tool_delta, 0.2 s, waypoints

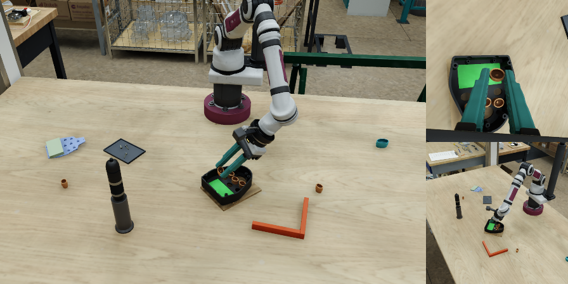R 24 707 826, -59 80 7, -39 -36 85, 21. Camera 795, 0 60 80, 100 0 0

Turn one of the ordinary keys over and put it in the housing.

R488500493509514492497
